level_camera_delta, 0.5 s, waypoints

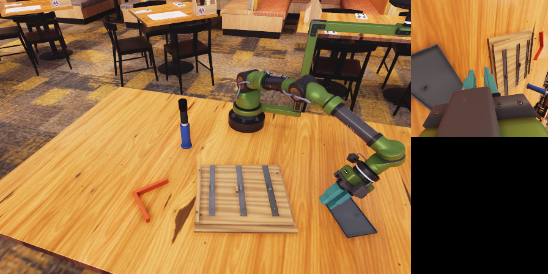R 355 653 527, -60 80 -7, -80 -60 3, 22. Camera 720, -1 60 80, 100 2 0

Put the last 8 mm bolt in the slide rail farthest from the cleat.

R550511500465552472500
